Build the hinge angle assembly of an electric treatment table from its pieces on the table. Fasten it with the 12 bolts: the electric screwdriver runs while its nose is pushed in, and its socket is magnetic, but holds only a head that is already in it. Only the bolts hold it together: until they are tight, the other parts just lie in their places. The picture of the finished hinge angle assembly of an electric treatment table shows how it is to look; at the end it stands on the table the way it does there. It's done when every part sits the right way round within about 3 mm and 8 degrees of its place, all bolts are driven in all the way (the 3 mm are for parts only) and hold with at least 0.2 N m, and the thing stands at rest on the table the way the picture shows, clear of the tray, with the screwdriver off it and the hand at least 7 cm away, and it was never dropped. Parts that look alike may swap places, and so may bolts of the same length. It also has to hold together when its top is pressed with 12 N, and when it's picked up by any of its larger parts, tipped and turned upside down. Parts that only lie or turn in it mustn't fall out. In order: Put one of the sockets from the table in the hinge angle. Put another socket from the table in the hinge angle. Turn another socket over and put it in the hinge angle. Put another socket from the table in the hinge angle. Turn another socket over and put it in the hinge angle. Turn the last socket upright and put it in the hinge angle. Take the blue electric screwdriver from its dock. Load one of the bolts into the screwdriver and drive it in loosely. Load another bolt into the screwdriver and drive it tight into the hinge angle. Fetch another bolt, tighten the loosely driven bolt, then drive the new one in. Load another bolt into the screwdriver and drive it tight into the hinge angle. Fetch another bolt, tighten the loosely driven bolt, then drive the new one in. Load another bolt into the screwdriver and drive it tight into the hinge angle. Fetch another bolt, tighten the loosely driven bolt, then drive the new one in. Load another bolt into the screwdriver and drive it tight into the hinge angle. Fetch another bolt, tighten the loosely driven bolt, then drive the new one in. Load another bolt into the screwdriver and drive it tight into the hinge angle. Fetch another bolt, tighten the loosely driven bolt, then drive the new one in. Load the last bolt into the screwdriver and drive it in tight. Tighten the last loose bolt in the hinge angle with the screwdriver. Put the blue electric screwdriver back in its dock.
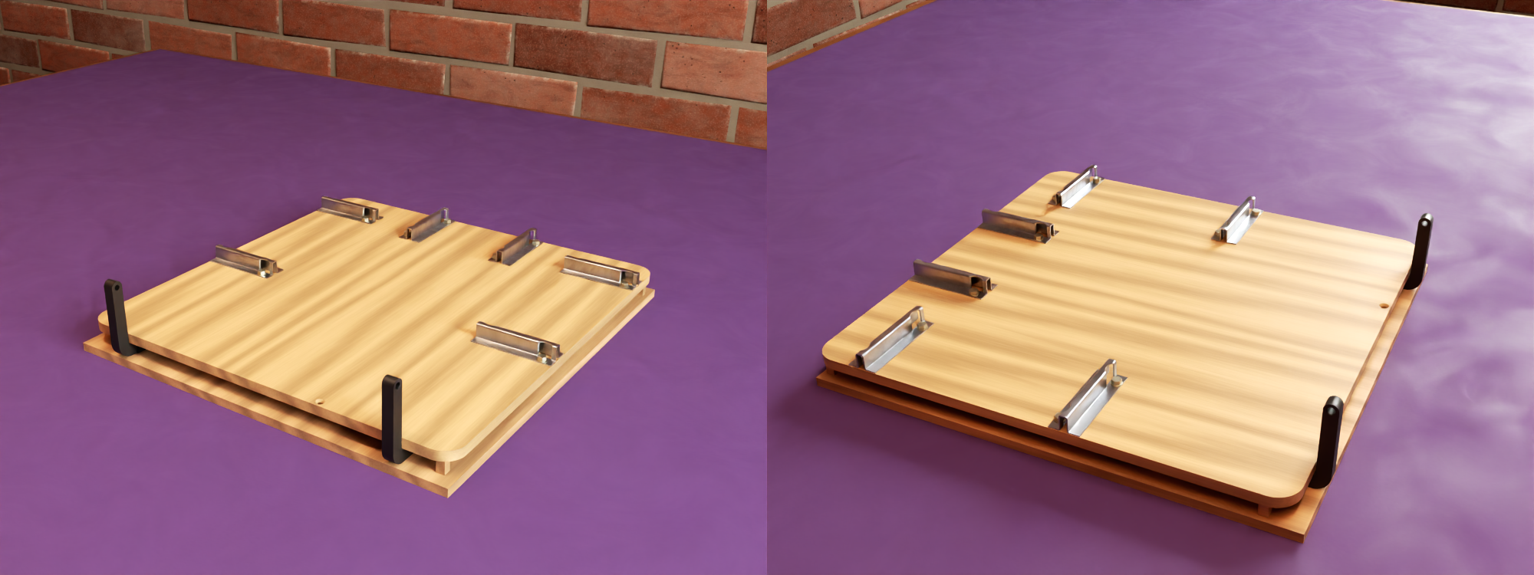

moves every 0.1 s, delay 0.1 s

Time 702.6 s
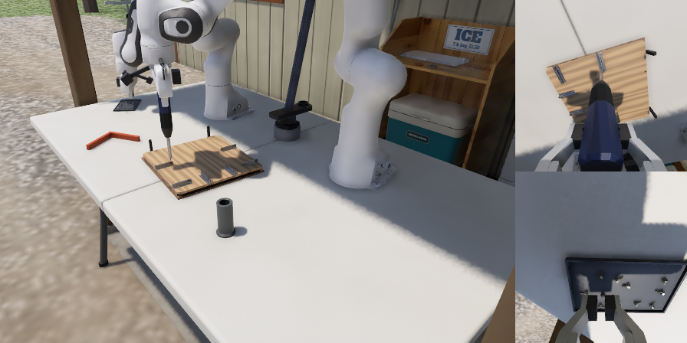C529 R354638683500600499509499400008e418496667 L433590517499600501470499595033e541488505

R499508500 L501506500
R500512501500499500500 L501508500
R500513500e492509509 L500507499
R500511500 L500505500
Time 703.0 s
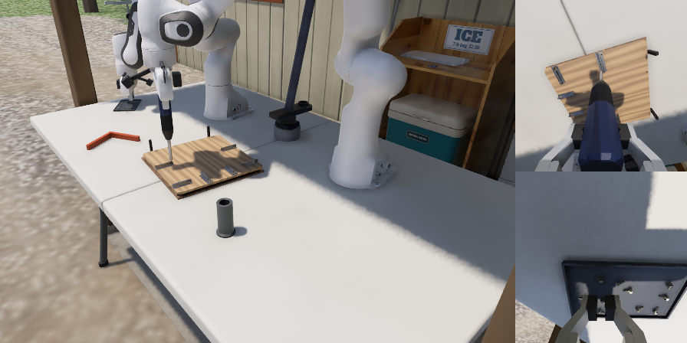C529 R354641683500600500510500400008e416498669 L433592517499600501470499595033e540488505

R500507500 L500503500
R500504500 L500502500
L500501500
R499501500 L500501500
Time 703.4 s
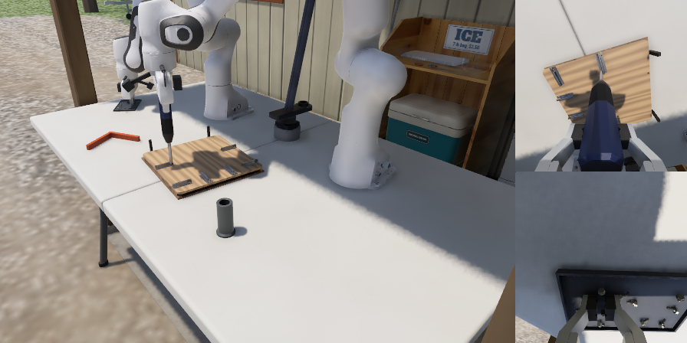C529 R354645683500600500510500401008e414500671 L433594517499600501470499595033e539489505

L500501500
hold
hold
hold
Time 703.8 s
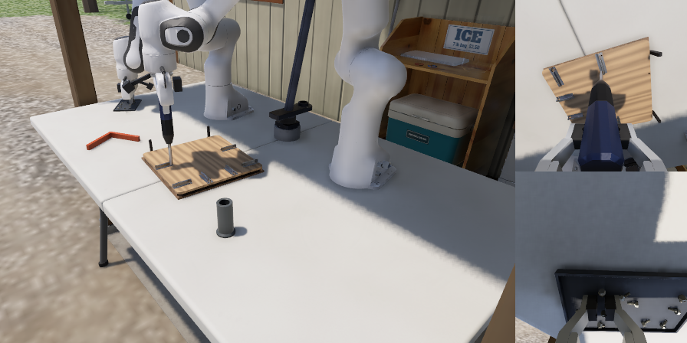C529 R354645683500600500510500401008e413500671 L433595517499600501470499595033e539489505

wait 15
R500500500500500500492
L500499500
L501501500
L501502500
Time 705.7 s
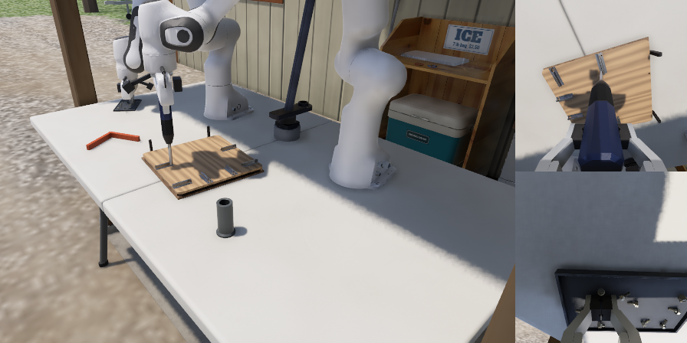C529 R354645683500600500510500401001e413500671 L433595517499600501470499595033e539489505

L501503500
L501504501
L502505501
R500497500
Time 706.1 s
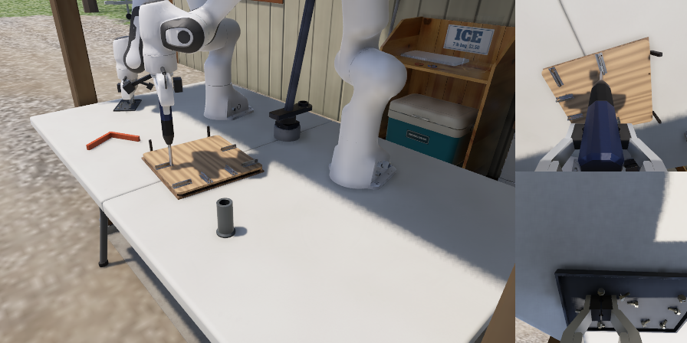C529 R354645683500600500510500401002e413500671 L433596517499600500470499595033e539489505

R501493500 L501504500
R500488501
R500485501
R500485500 L501503500
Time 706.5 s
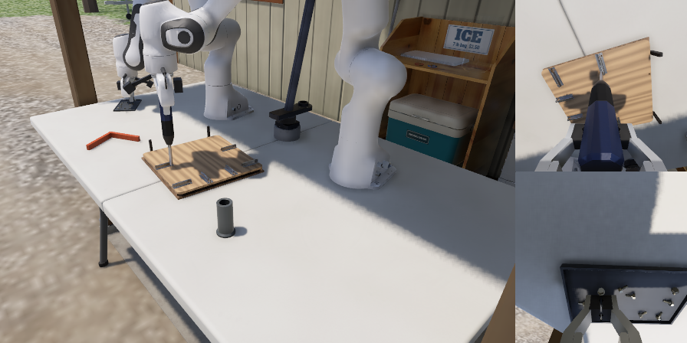C529 R354642683500600500510500401002e415498671 L433596517499600500470499595033e539489505

R500489500
R500494500
L501503500500500499500
hold
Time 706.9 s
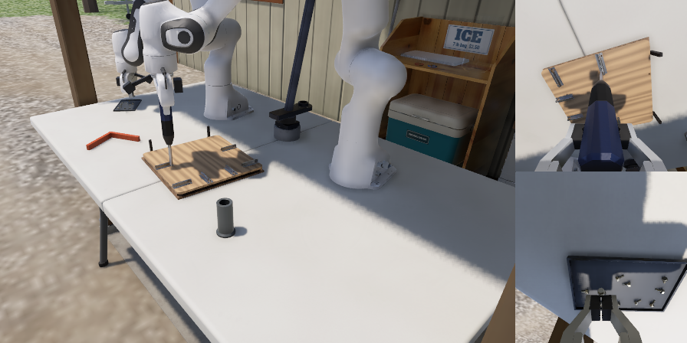C529 R354638683500600500510499401002e419496669 L433596517499600501470499595033e539489505

R500500500
L501502500
L500500500
hold
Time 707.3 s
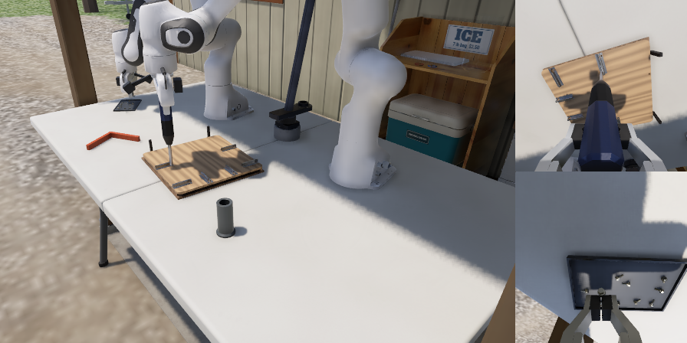C529 R354638683500600500510499401002e419496669 L433596517499600501470499595033e539489505

hold
hold
hold
hold
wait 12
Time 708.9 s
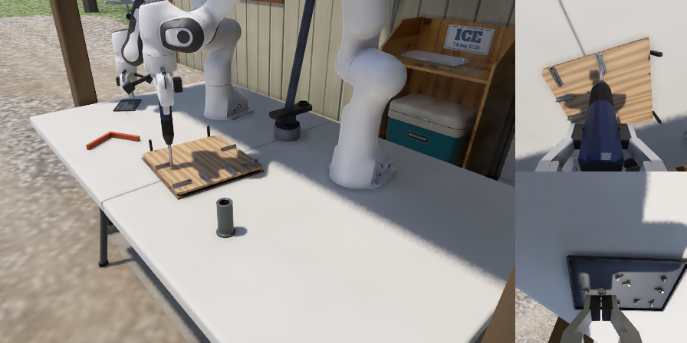C529 R354638683500600500510499401002e419496669 L433596517499600501470499595033e539489505

hold
hold
hold
hold
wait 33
